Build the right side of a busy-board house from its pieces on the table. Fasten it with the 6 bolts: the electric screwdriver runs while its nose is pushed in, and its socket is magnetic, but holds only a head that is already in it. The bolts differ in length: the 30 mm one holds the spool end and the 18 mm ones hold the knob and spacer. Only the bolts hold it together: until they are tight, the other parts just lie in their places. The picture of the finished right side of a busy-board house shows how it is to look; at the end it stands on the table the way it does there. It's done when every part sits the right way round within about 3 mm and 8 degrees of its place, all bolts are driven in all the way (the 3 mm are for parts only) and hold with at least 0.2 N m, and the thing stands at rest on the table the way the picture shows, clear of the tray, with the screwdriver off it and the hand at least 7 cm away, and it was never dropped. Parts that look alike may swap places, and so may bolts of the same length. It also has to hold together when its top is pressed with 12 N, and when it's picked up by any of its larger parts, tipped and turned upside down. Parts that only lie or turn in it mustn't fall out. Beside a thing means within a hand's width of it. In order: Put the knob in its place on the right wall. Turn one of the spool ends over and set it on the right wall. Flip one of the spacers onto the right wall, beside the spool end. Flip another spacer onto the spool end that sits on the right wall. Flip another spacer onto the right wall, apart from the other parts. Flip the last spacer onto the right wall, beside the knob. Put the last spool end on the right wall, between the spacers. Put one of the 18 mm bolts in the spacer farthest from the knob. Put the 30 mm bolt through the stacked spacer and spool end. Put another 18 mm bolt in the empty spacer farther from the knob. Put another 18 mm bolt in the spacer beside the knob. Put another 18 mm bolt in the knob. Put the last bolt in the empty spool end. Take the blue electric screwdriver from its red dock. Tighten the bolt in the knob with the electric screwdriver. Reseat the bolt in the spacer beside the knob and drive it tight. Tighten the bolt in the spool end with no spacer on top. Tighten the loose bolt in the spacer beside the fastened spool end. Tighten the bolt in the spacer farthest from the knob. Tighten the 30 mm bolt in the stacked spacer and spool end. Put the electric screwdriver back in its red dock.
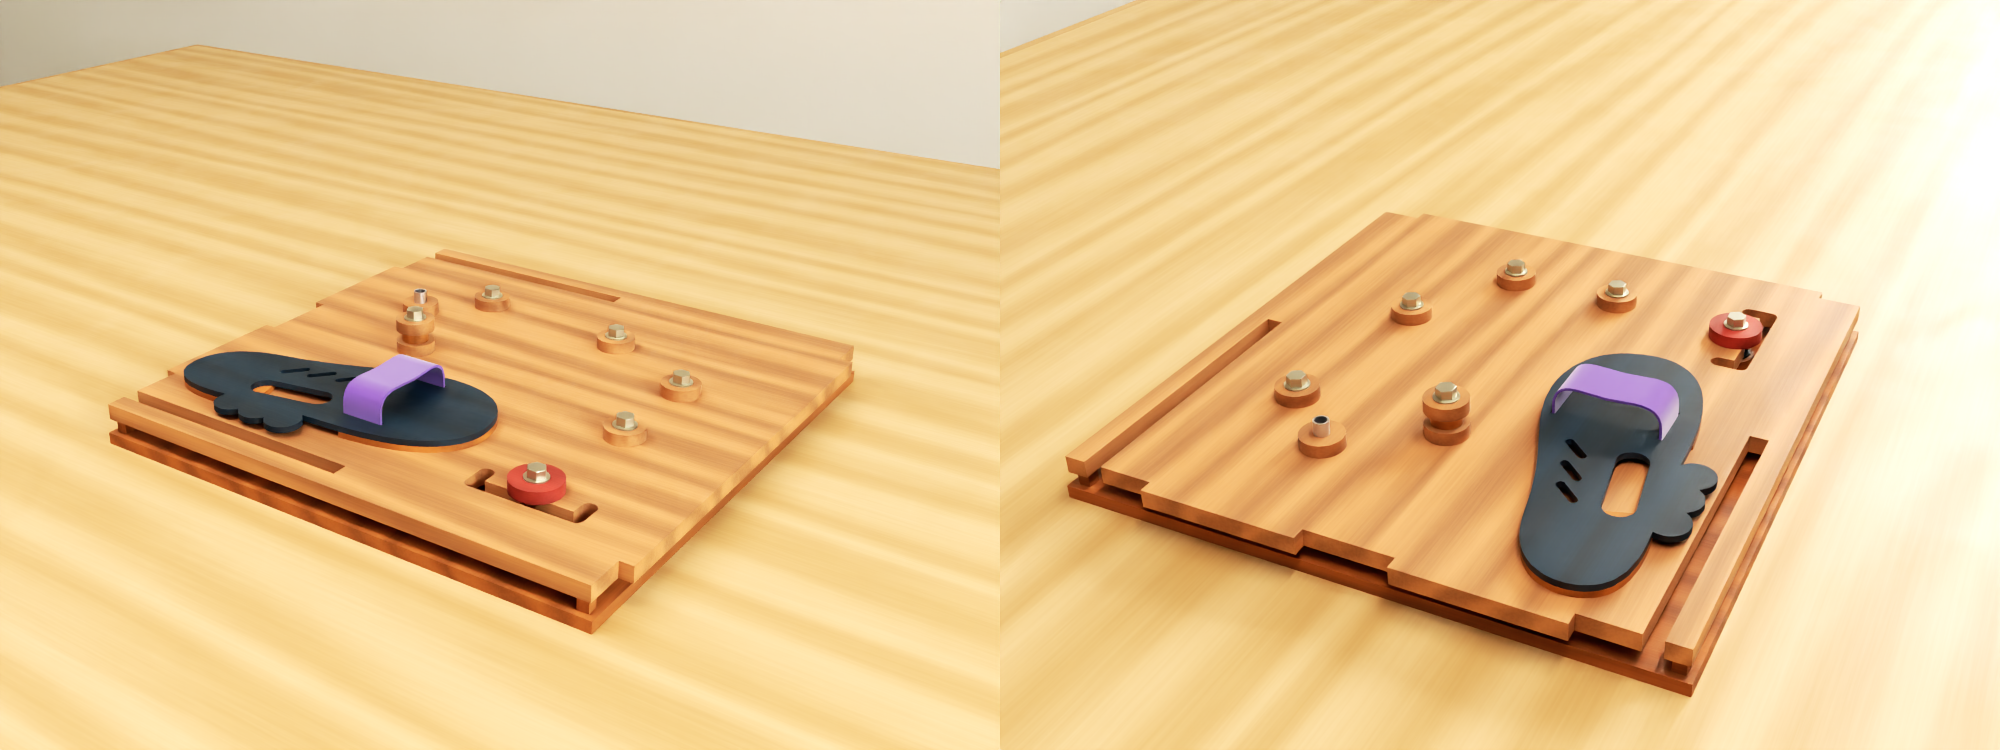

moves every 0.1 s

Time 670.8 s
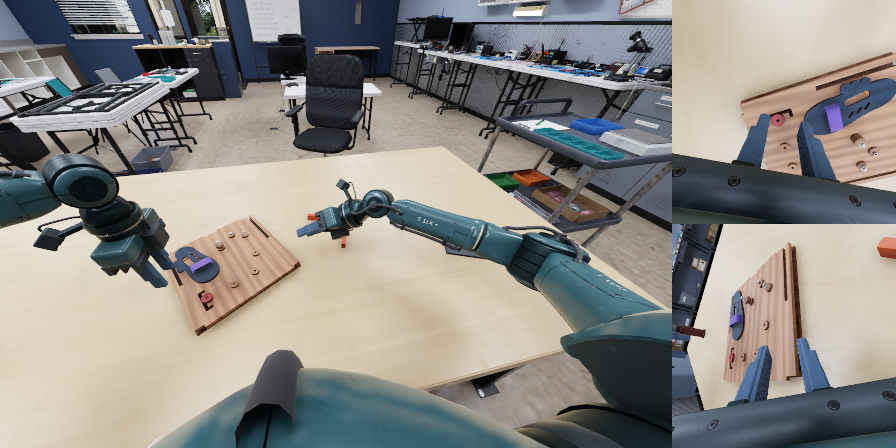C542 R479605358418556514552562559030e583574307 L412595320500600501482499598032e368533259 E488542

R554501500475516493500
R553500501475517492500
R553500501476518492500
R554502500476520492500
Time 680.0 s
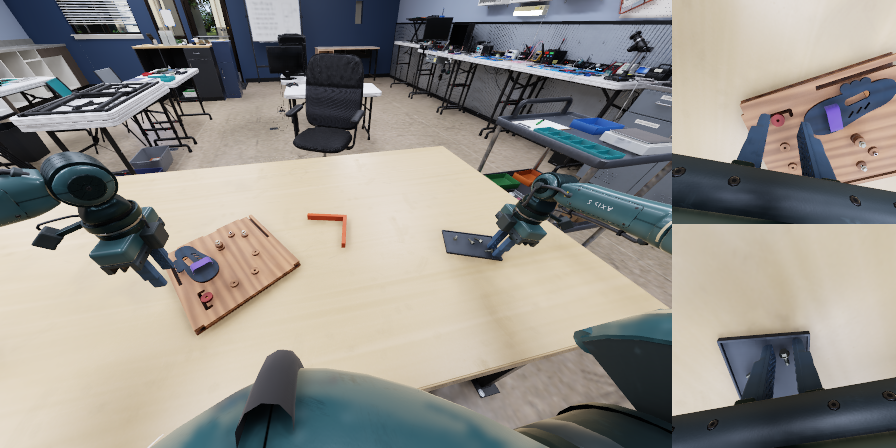C542 R612623356485599501494500400021e619550282 L412594320500600501482499598032e368533259 E488542

R501501500
R501501500500500500479
hold
hold
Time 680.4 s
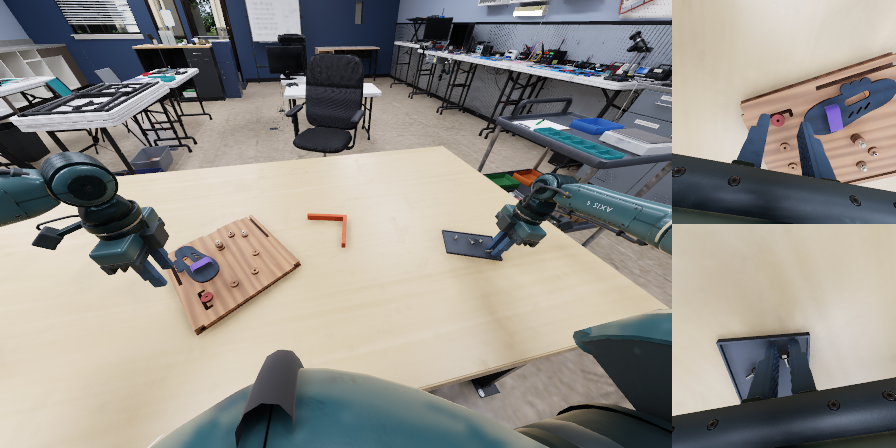C542 R612623356485599501493500400011e619550282 L412594320500600501482499598032e368533259 E488542

hold
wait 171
R500498500
R500490500
R499479500
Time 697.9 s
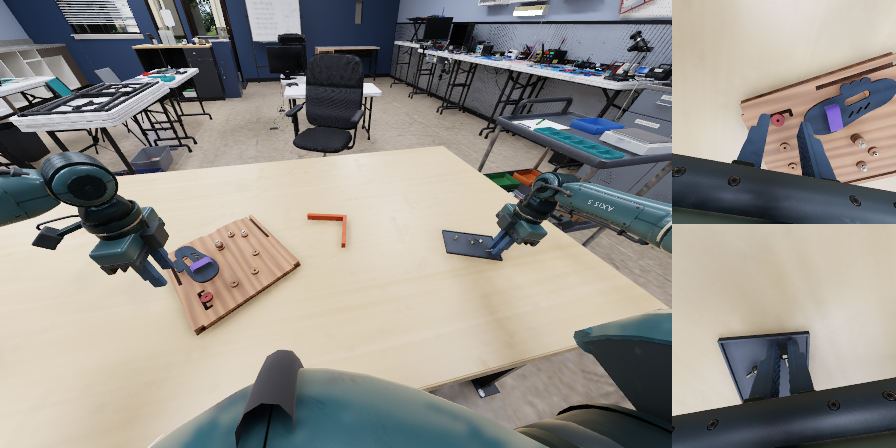C542 R612622355485599501494500400011e619550281 L412594320500600501482499598032e368533259 E488542

R494466500501496502500
R485460500503491503500
R470466501504486505500
R457477501505483506500
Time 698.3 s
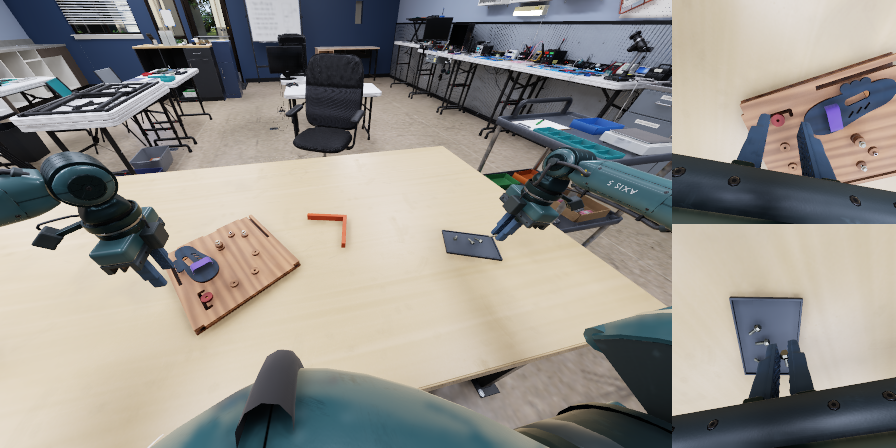C542 R607608356482598503503504400011e620546279 L412594320500600501482499598032e368533259 E488542

R450488500506481506500
R447494499507479507500
R447498499508478508500
R445499499510476508500
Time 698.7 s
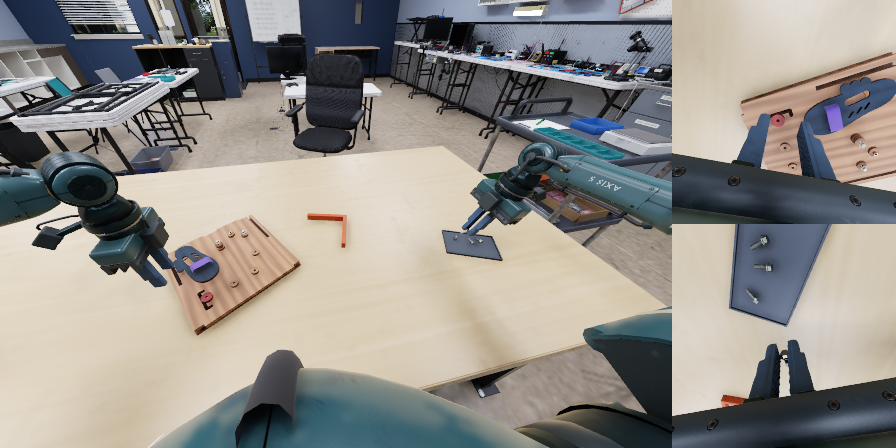C542 R582603356470595506535517408011e620547280 L412594320500600501482499598032e368533259 E488542

R445499500512476508500
R447498500513475508500
R446499499514474508500
R447499498515474508500e493505510
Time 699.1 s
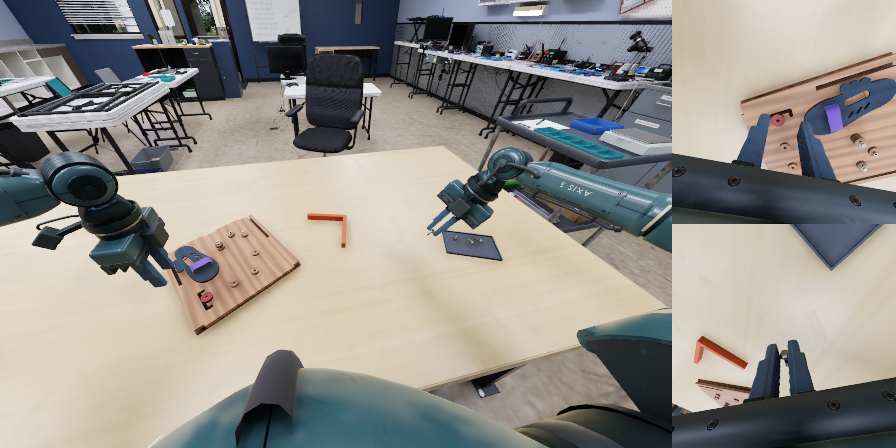C542 R559602356457590510563538432011e617550284 L412594320500600501482499598032e368533259 E488542

R446499498517474508500
R447499498519475508500
R447500498520475508500
R448499498520476508500
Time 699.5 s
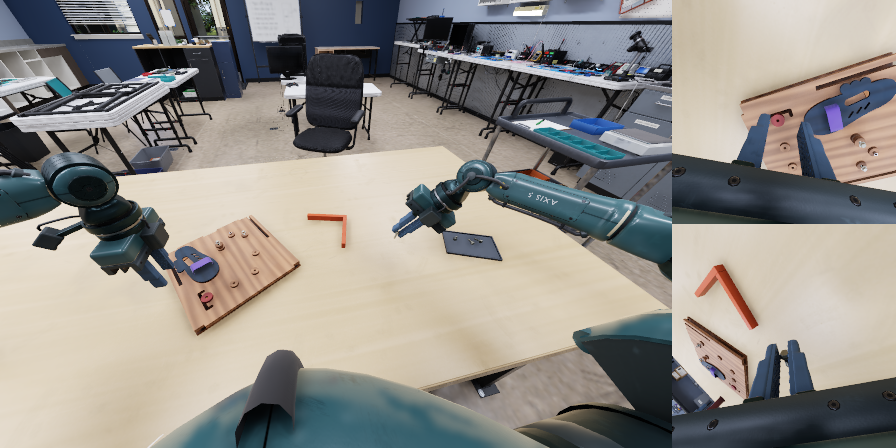C542 R538602356444582513576557469011e613554289 L412595320500600501482499598032e368533259 E488542

R447498498521476507500
R447498498523477507500
R447497498524479506500
R446497498524480506500
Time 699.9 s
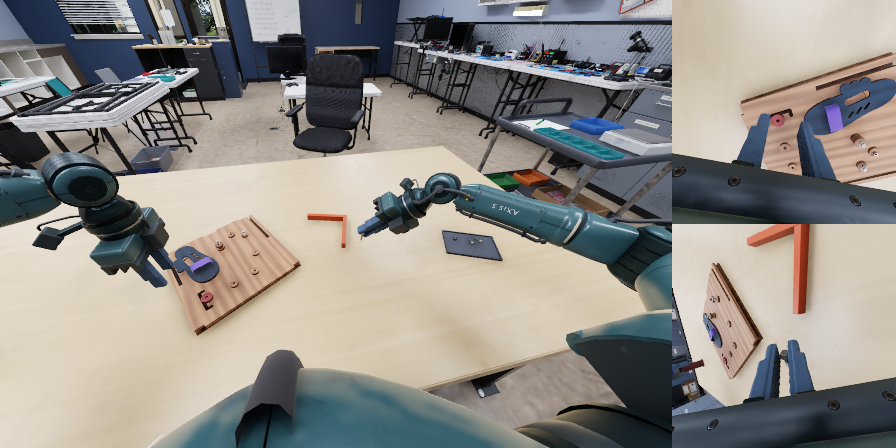C542 R512601356430570517572566523011e606561296 L412595320500600501482499598032e368533259 E488542

R446497500525480506500
R448498501525482506500e474514516
R448498499526483505500
R448498497525485505500
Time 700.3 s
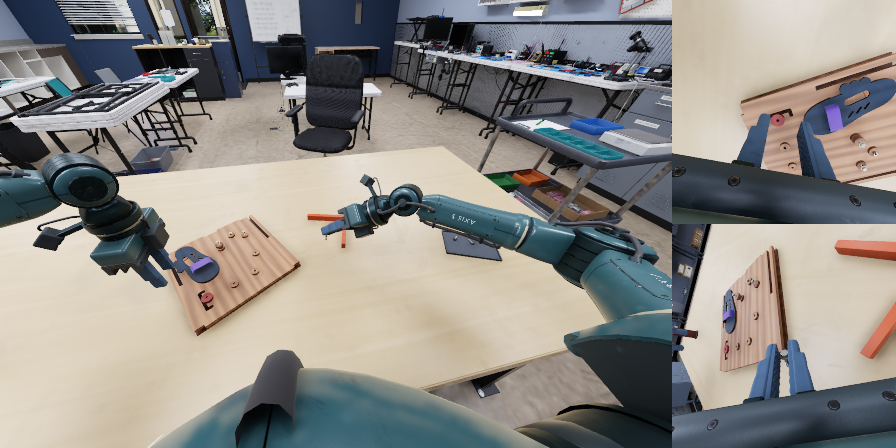C542 R491600356421558520557557560011e595568303 L412595320500600501482499598032e368533259 E488542

R448499497524486505500
R449499498524488504500
R448499498523489503500
R448500498521491503500
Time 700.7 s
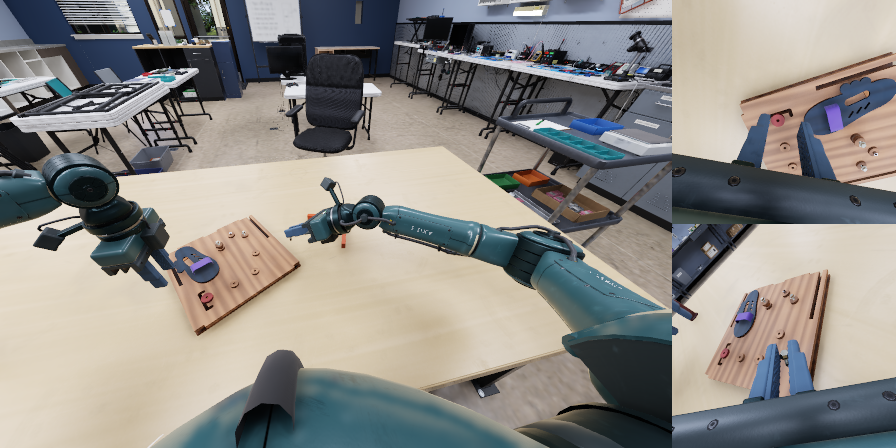C542 R468600355414546522539531587011e580575309 L412595320500600501482499598032e368533259 E488542

R448503499520492503500
R451508499518493503500
R463516500514495502500
R476523500511497501500e476508500
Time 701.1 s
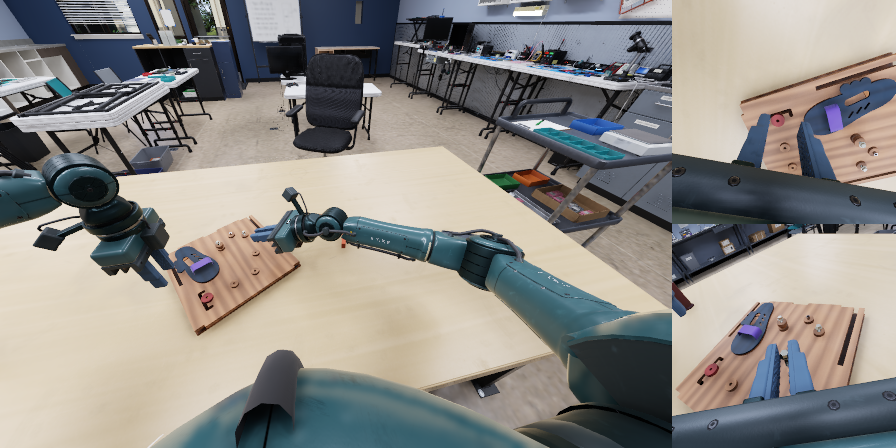C542 R445603355409535523526504596011e563580312 L412595320500600501482499598032e368533259 E488542

R489522500
R497515501502500500500
R500509500
R500505500
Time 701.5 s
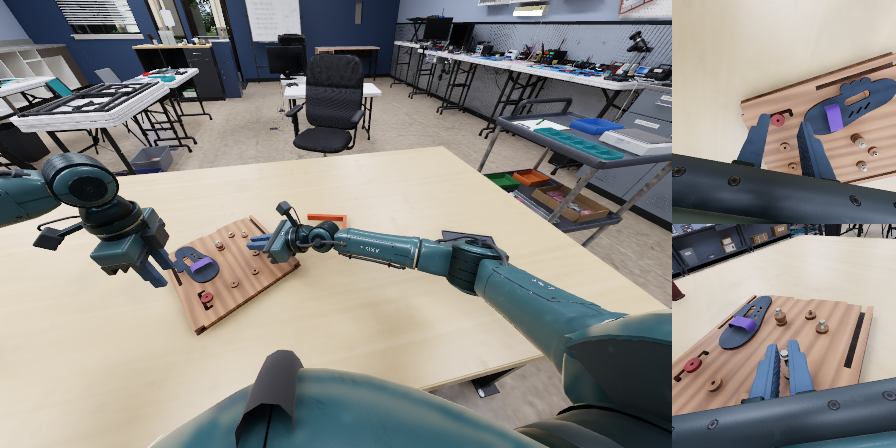C542 R442609355409534524525498597011e559582311 L412595320500600501482499598032e368533259 E488542

hold
hold
hold
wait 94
R500501500
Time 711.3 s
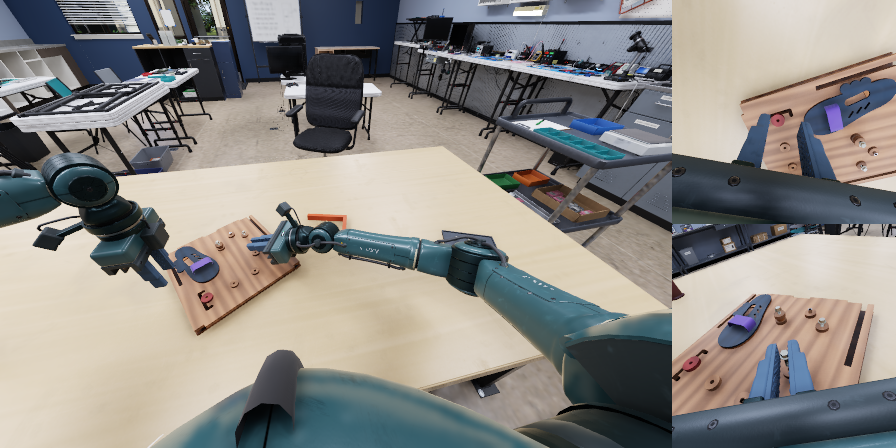C542 R442610355409534524525498597011e559582311 L412595320500600501482499598032e368533259 E488542

R501502500502499500500
R501504500503499500500
R502504500
R501503500
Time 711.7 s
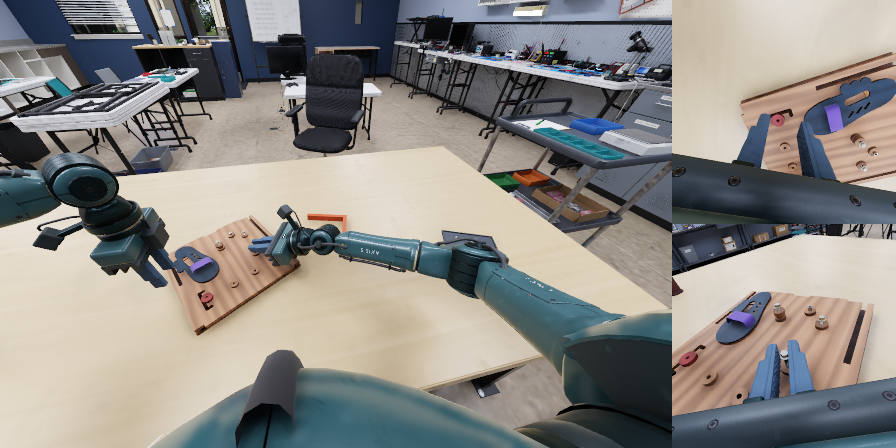C542 R442612355409533524524496597011e560582311 L412595320500600501482499598032e368533259 E488542

R500502500
R498501500
R498501500
R499501500
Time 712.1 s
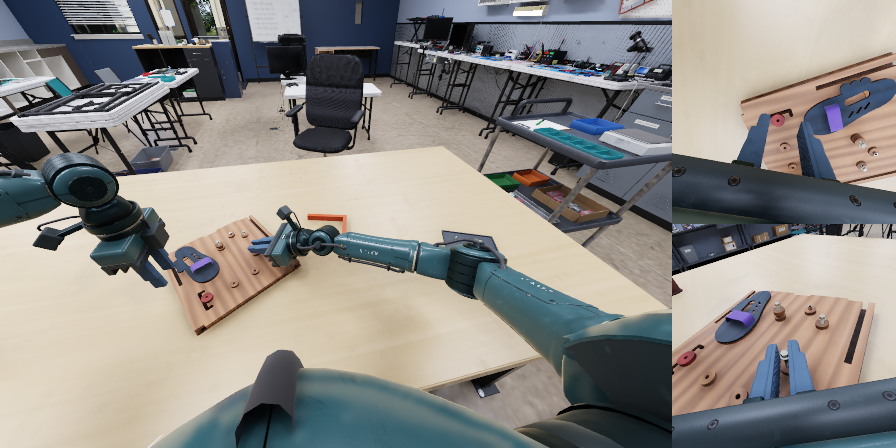C542 R442612355409533524524496597011e559583310 L412595320500600501482499598032e368533259 E488542

R500502500
hold
R500501501
hold
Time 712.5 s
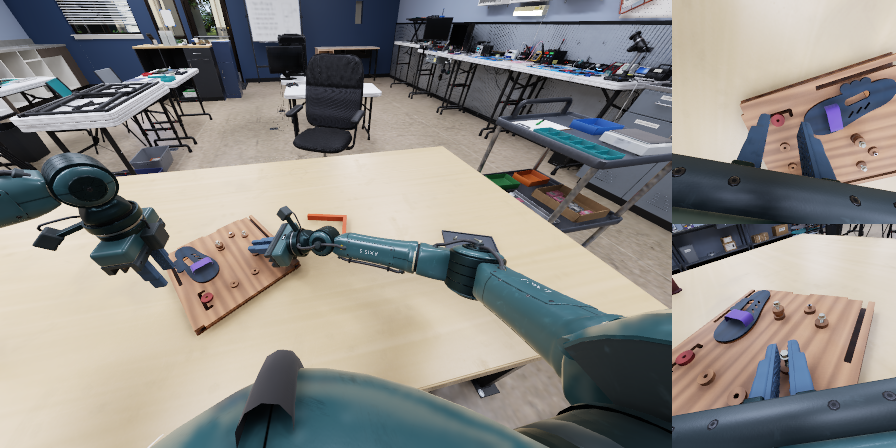C542 R442613355409533524524496597011e559583310 L412595320500600501482499598032e368533259 E488542

R499500500
R499500499
hold
R501501499
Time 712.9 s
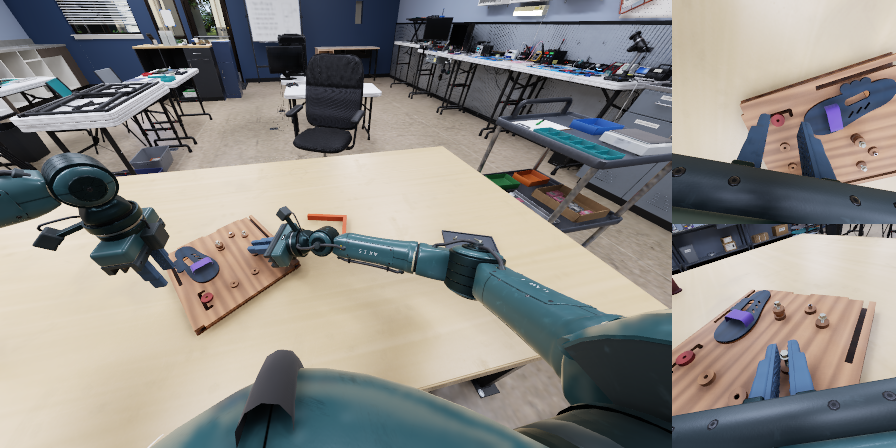C542 R441613355409533524524496597011e559583310 L412595320500600501482499598032e368533259 E488542

R501501500
hold
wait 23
R500501500
hold
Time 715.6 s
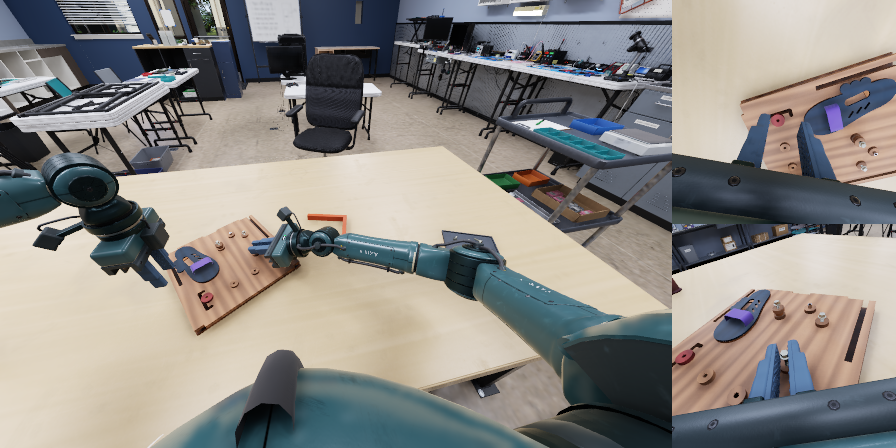C542 R442613355409533524524496597011e559583310 L412595320500600501482499598032e368533259 E488542

R500501500
R500501500
R500502500
hold
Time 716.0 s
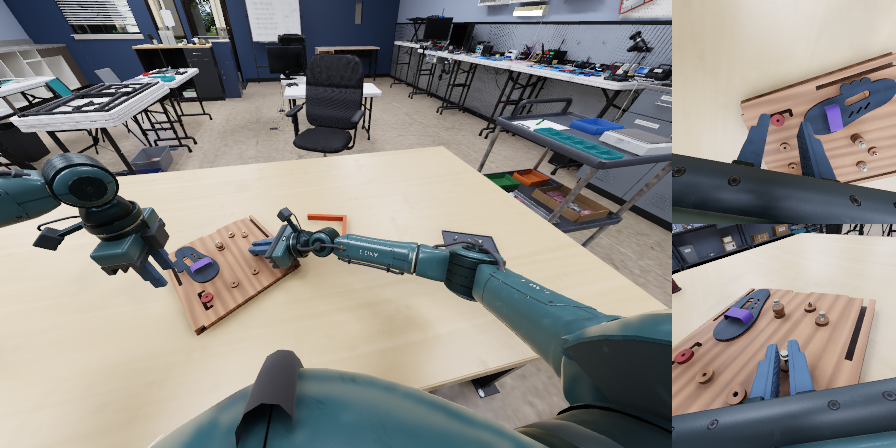C542 R442614355409533524524496597011e559584310 L412595320500600501482499598032e368533259 E488542

R501501500
R501501501
R500501501
R499502500
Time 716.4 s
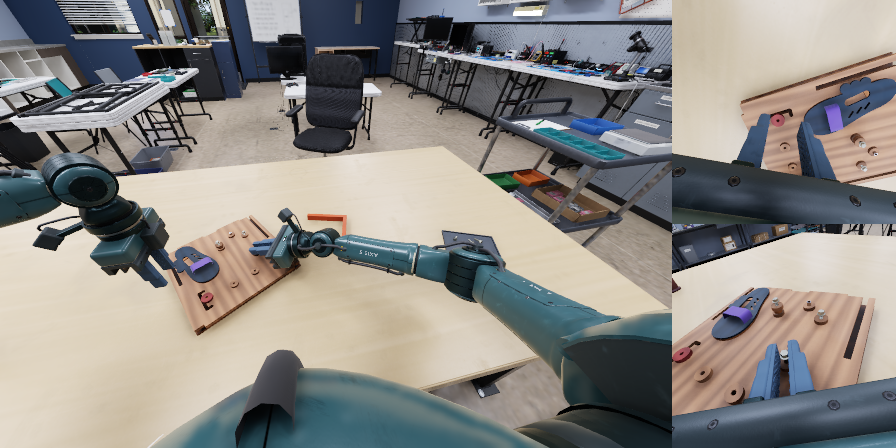C542 R442614355409533524524496597011e559584310 L412595320500600501482499598032e368533259 E488542

hold
R500501499
R500501500
R500501500
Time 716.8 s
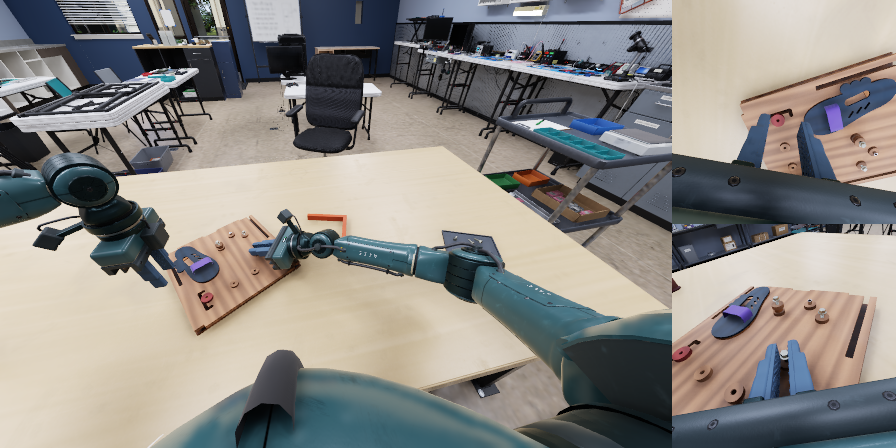C542 R442615355409533524524496597011e558584309 L412595320500600501482499598032e368533259 E488542

hold
hold
hold
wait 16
R500500500500501500514
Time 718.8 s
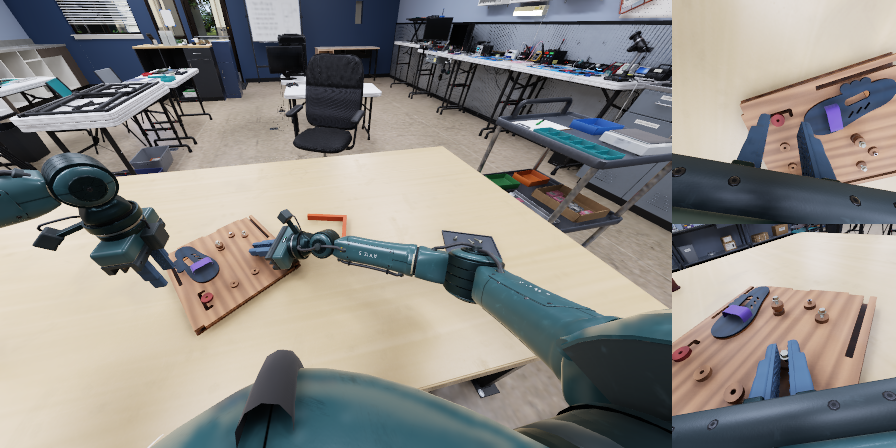C542 R442615355409533524524496597011e558584309 L412595320500600501482499598032e368533259 E488542

hold
hold
hold
hold
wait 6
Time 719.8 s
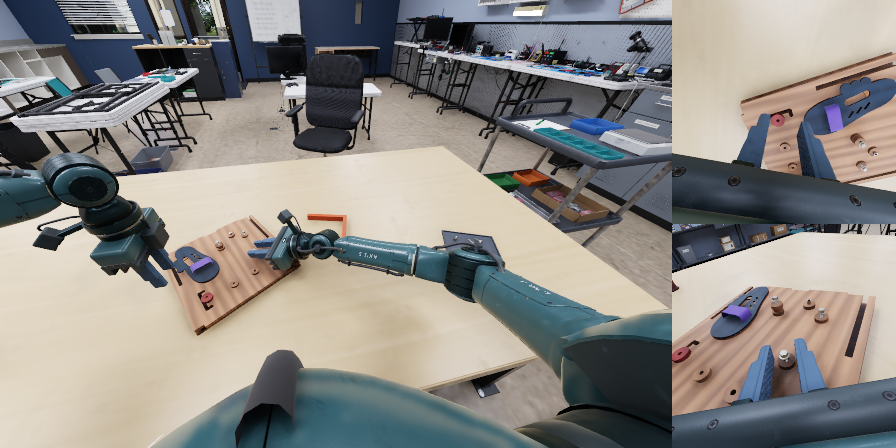C542 R442615355409533525525496597025e558584310 L412595320500600501482499598032e368533259 E488542

hold
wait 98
R501494500
R504486499500500500505
R515480500502499498500
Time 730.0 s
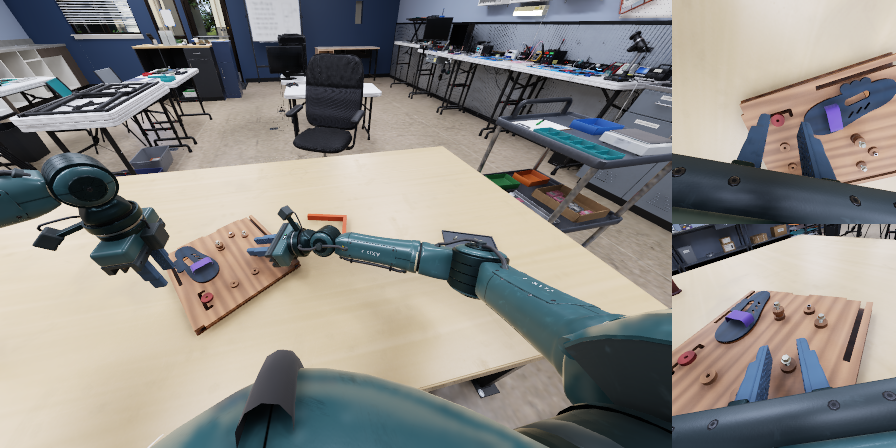C542 R442612355409533525525496597029e560583310 L412595320500600501482499598032e368533259 E488542

R530478502504498495500
R543482503507497493500
R550490502509496490500
R551496503510495488500
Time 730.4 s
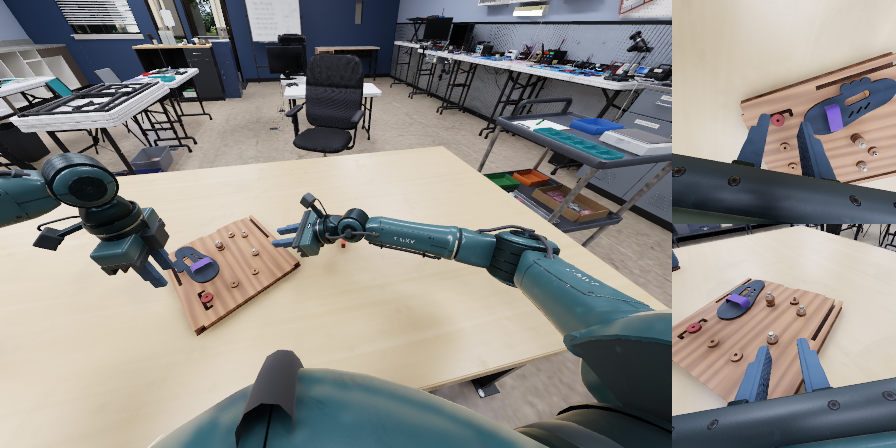C542 R462605355413542525519482596030e576575310 L412595320500600501482499598032e368533259 E488542

R550499504511495487500e537477496
R548500504511494487500
R545501503511493487500
R543502502511492486500
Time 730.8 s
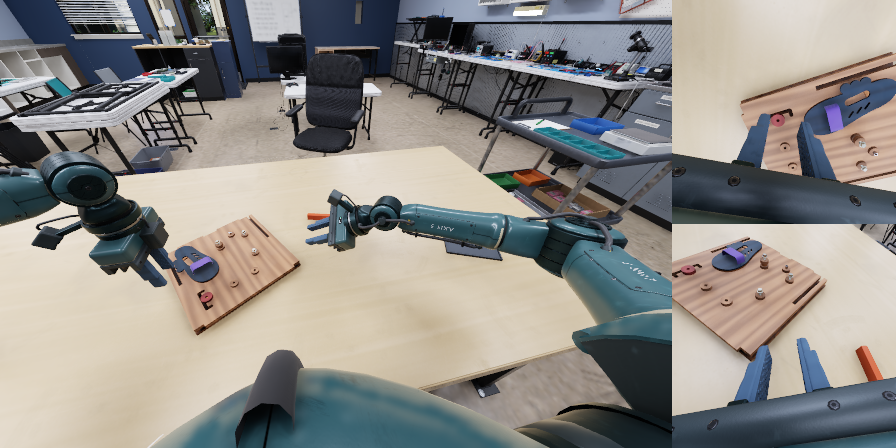C542 R483605356421555526505464593030e590566307 L412594320500600501482499598032e368533259 E488542

R542502503511492486500
R540500504510492487500
R539500504509491487500
R538500503509491487500
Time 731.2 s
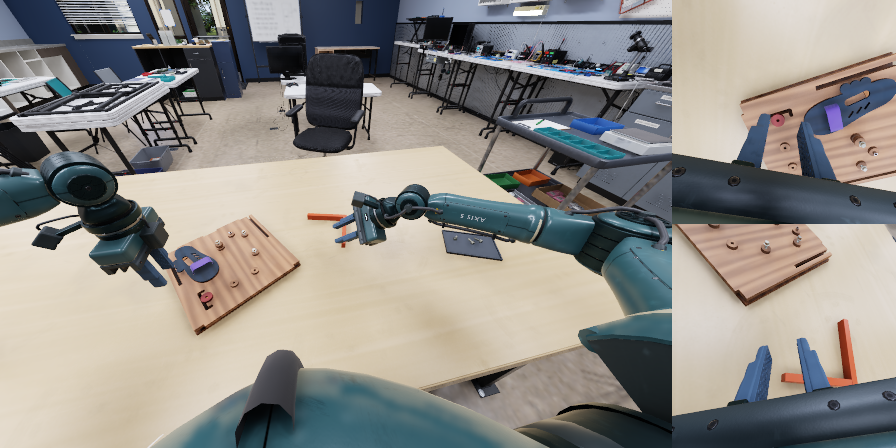C542 R501605358430567525485451586030e600560302 L412594320500600501482499598032e368533259 E488542

R536501502509491487500
R537502502508490486500
R537501504508490486500e512486492
R536501504507490487500
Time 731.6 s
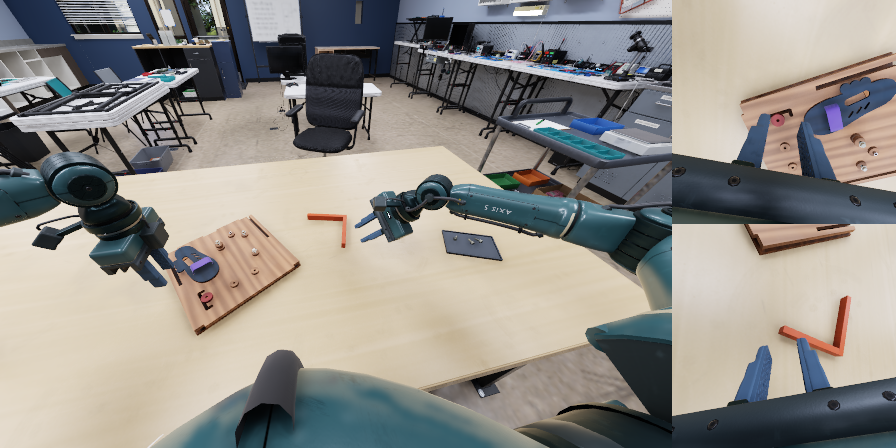C542 R515606358440576525465447577030e606555298 L412594320500600501482499598032e368533259 E488542

R537502504507489487500
R537502503507489487500
R537501503506489487500
R537501503505488486500
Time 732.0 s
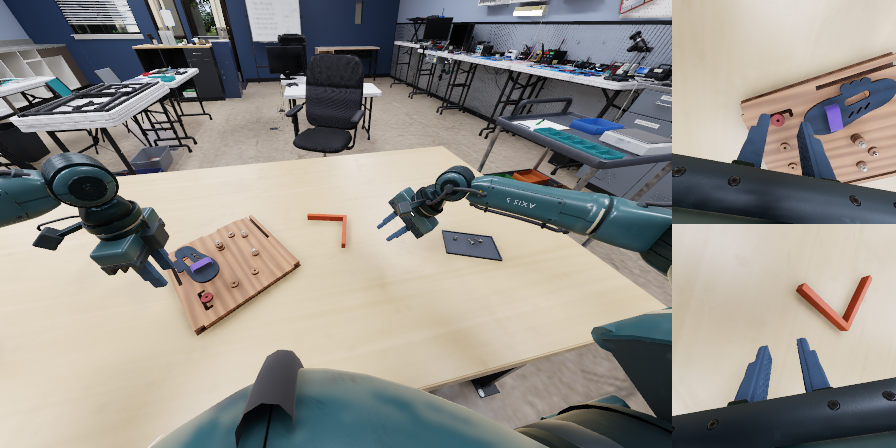C542 R533606359453585523440450562030e611551294 L412595320500600501482499598032e368533259 E488542

R537502503505488487500
R537502503505488487500
R538502503504488487500
R539502503503488487500
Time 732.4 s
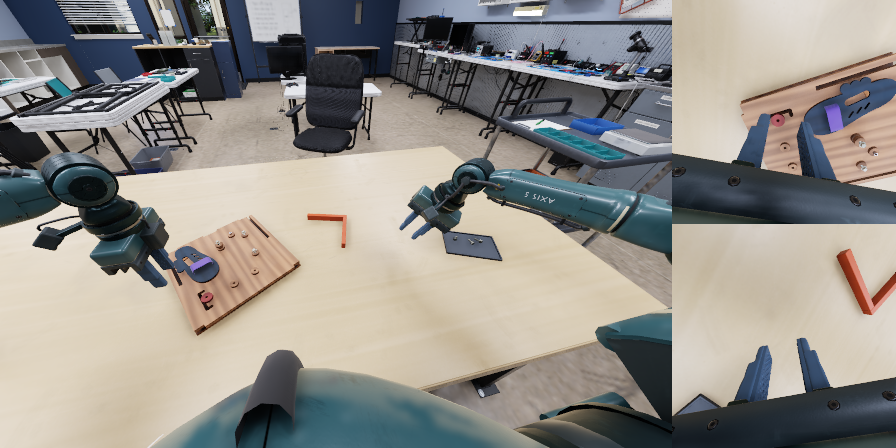C542 R550607360467592522421461546030e614549290 L412595320500600501482499598032e368533259 E488542

R541502502503487487500
R542502502503487487500
R543501502502487487500
R545500503501487487500
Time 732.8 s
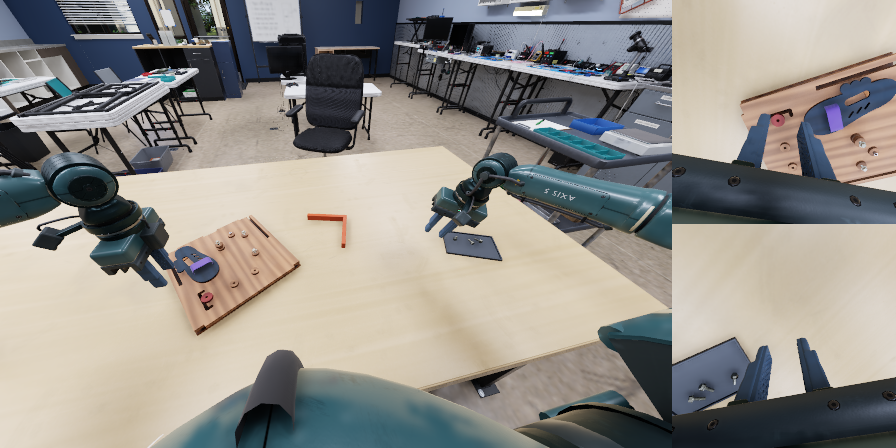C542 R569608361481596519407476528030e616547286 L412595320500600501482499598032e368533259 E488542

R546500504501486487500
R550501505500486488500e505493493
R552502505500487488500
R549505504500489490500
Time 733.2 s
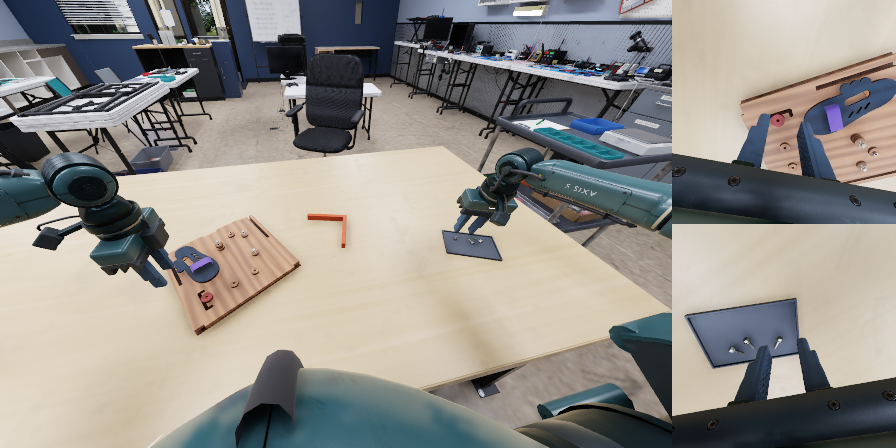C542 R590608362495598517401494508030e618545283 L412595320500600501482499598032e368533259 E488542

R543510503499491492500
R529514502499495494500
R513515501500498497500
R503511500
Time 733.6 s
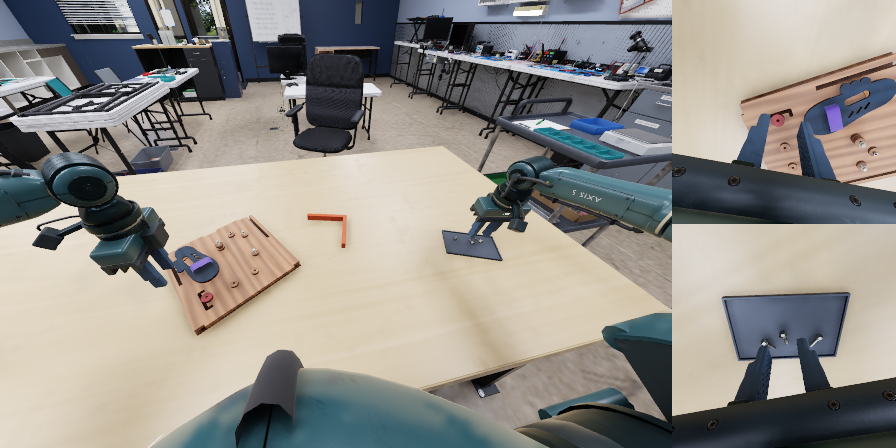C542 R601614363500599516400500502030e619546282 L412595320500600501482499598032e368533259 E488542

hold
hold
hold
R500500500
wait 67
R500501500500500500488
R500505500500498500500
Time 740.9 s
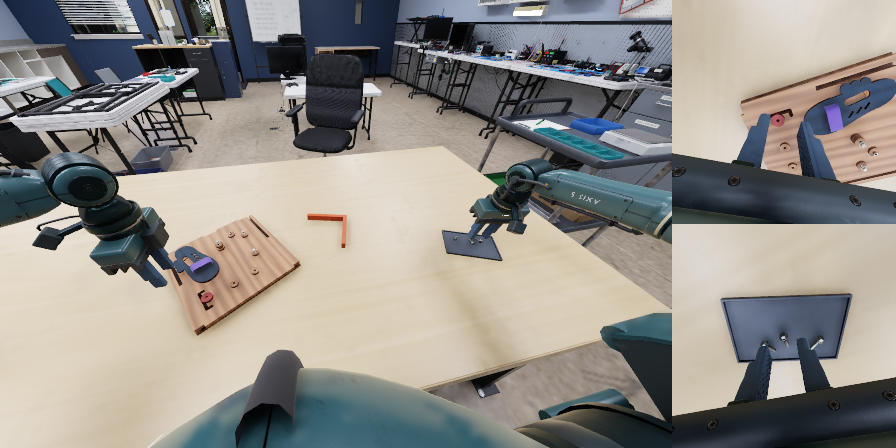C542 R601614363500599516400500502028e619546282 L412595320500600501482499598032e368533259 E488542

R500510500500495500500
R500514500500494500500
R500515501500493500500
R500514501
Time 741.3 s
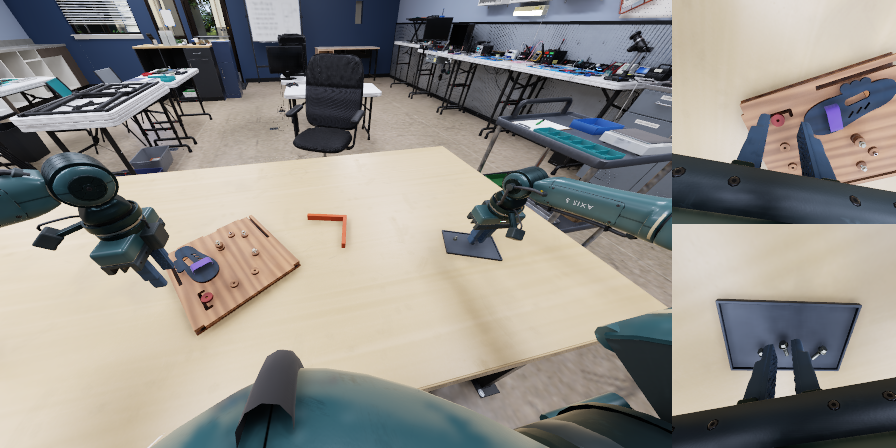C542 R601619363499599516400500495018e618547283 L412595320500600501482499598032e368533259 E488542

R500511500500498500500
R501506500
R501503500
hold
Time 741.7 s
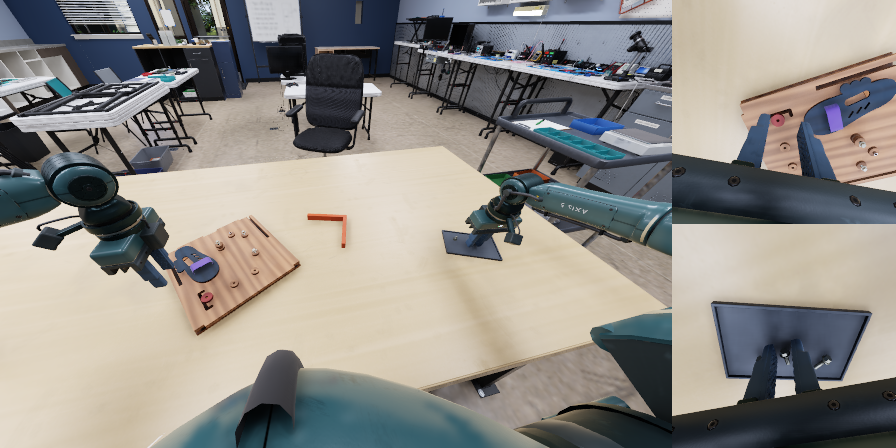C542 R601623363499599516400500491018e618548284 L412595320500600501482499598032e368533259 E488542

R500501499
R500501499500500500482
hold
hold
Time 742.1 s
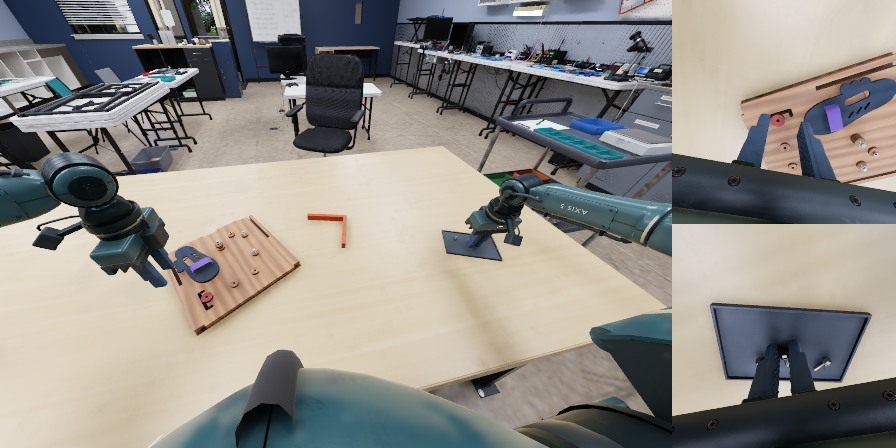C542 R601623363499599516400500491011e618548283 L412595320500600501482499598032e368533259 E488542

hold
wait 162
R500499500
R501490500
R500479500
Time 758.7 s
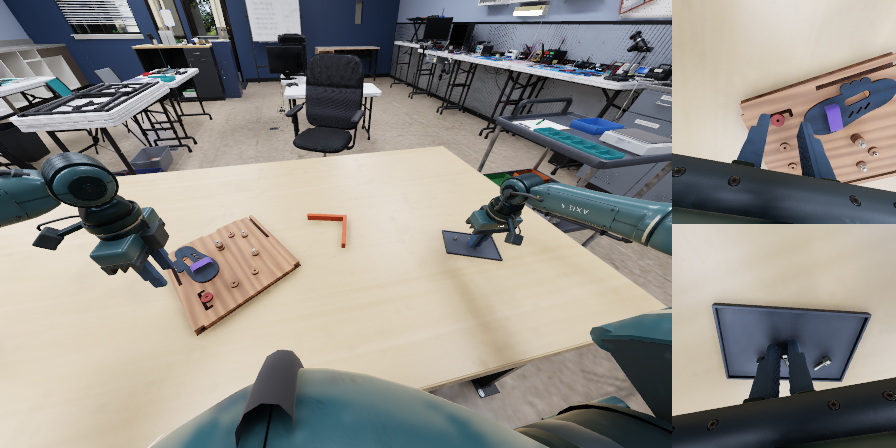C542 R601622362499599516400500491011e618548283 L412595320500600501482499598032e368533259 E488542

R493467498499502502500
R484461497497503504500
R469466494495505506500
R455478491494506507500
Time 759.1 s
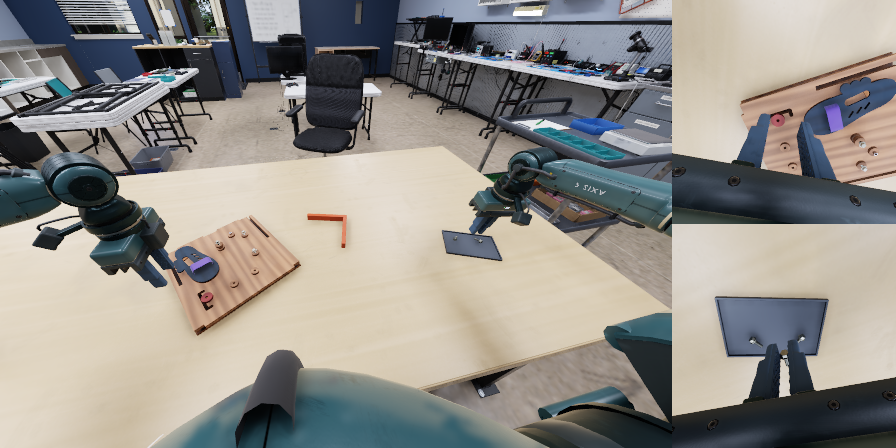C542 R596608362495599514400496495011e619545283 L412595320500600501482499598032e368533259 E488542

R448489489493506508500
R445496488492507509500e491499515
R444498487491508509500
R444498488491508509500
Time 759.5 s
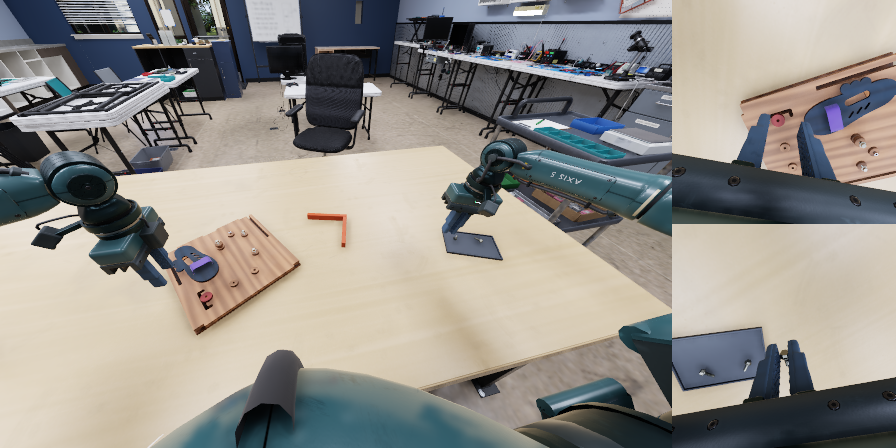C542 R570603357483598503402482508011e615544289 L412594320500600501482499598032e368533259 E488542

R445499488490508510500
R445500487489509510500
R445499487488509510500
R444498488487509510500
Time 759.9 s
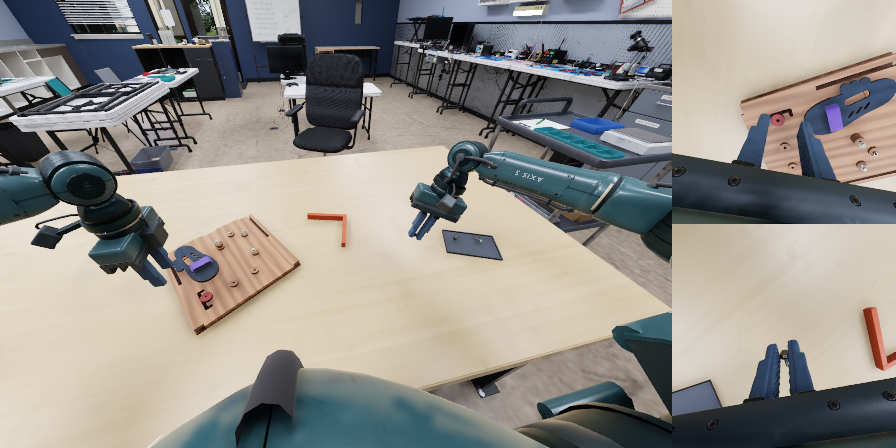C542 R546603352468594491408471525011e608547297 L412594320500600501482499598032e368533259 E488542

R444498488486509510500
R445497487486509509500
R446497487486509509500e478507516
R445498487485509509500
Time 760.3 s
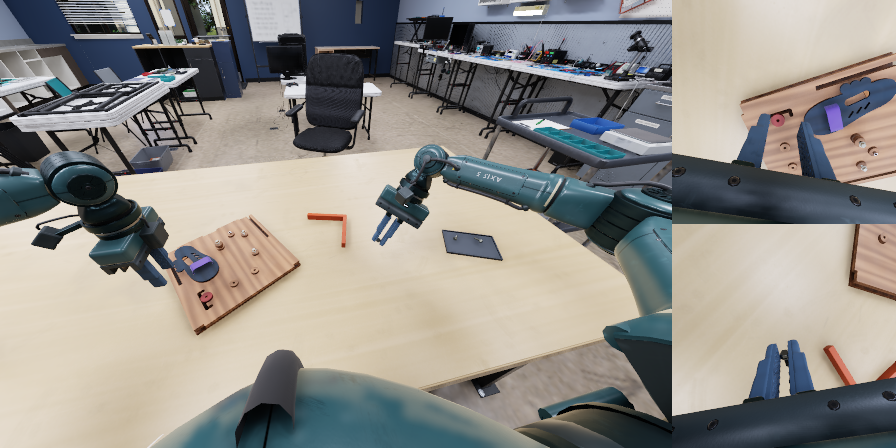C542 R521603347453585477417466544011e599552305 L412595320500600501482499598032e368533259 E488542

R446498487485508508500
R445499487485508507500
R443498487485508507500
R444498487484507507500
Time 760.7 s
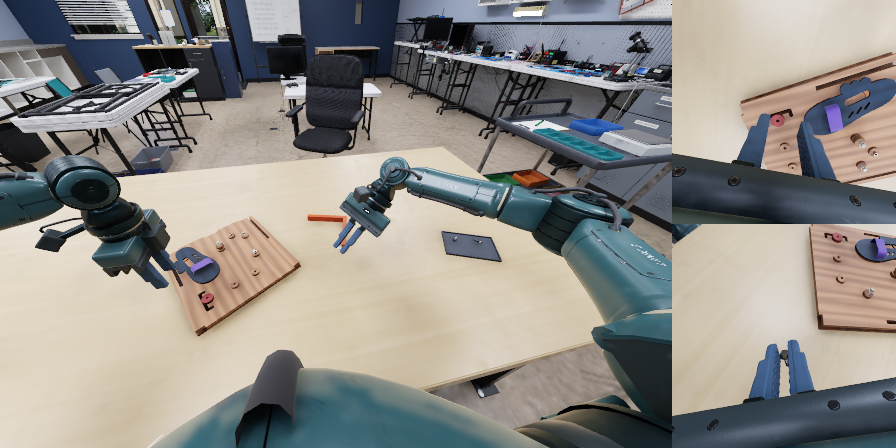C542 R497603341440572465427469561011e587558312 L412596320500600501482499598032e368534259 E488542

R445499488484506506500e466512512
R445499489485505506500
R446498488486505505500
R445496487485505505500
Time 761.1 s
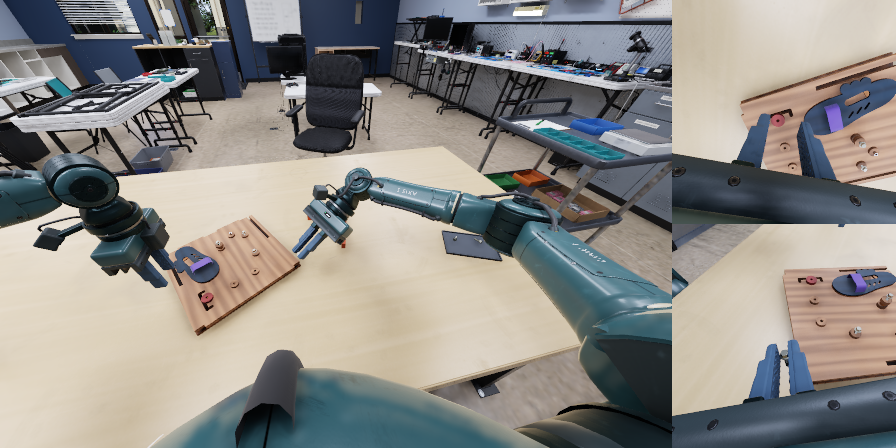C542 R473601337431556455435478573011e571564317 L412595320500600501482499598032e368533259 E488542

R447496488486504504500
R447497488487503504500
R447500490488503504500
R449504492489503503500
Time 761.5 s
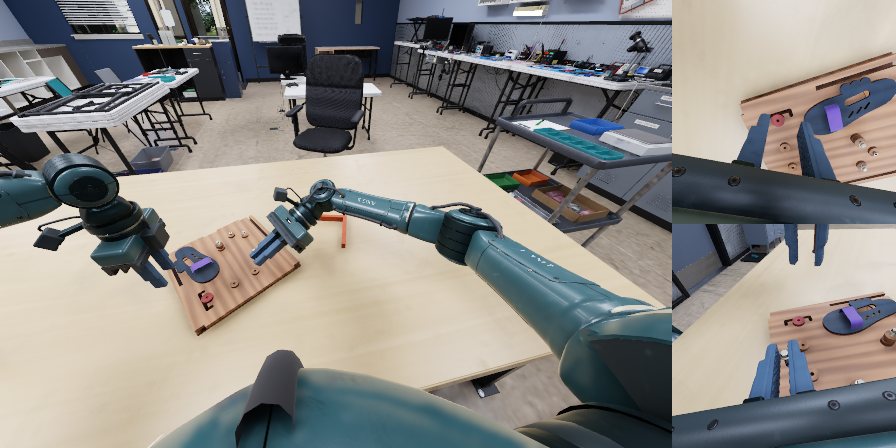C542 R449600332425542448440490579011e551570318 L412595320500600501482499598032e368533259 E488542

R458513493492502502500
R470521494494502502500
R484522496
R495517498499501500500
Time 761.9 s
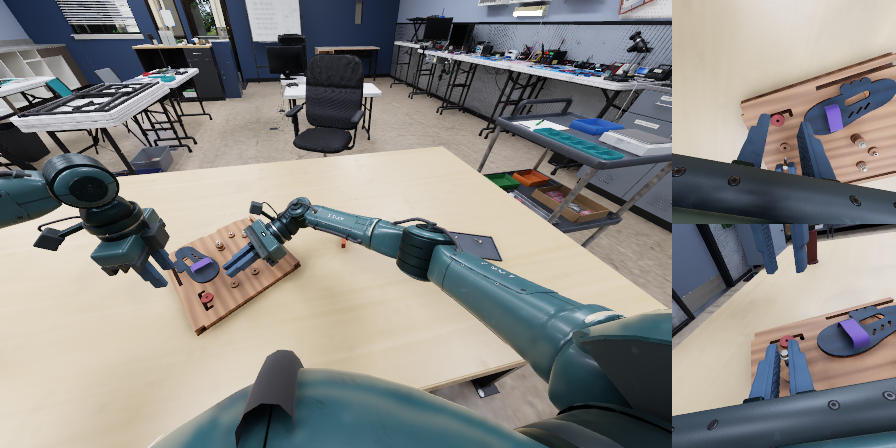C542 R435607330423534446442497581011e535574314 L412595320500600501482499598032e368533259 E488542

R500510500
R501506500
hold
hold
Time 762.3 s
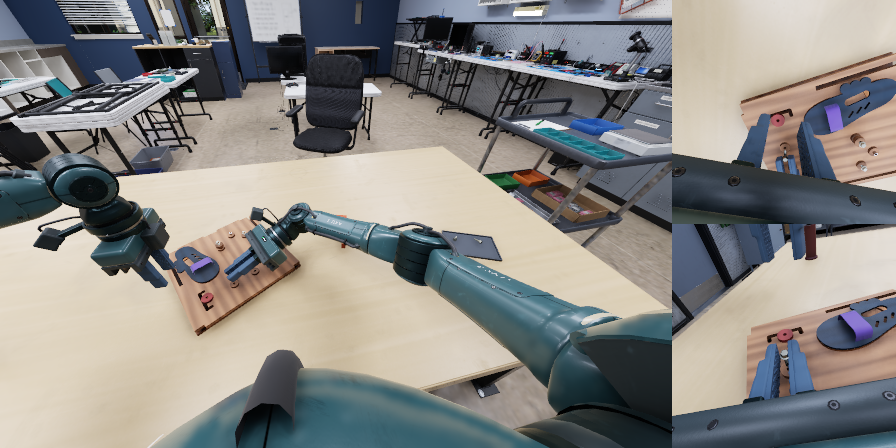C542 R435610330423534446442497581011e534576313 L412595320500600501482499598032e368533259 E488542

hold
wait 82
R500501501
R500503501
R500504501
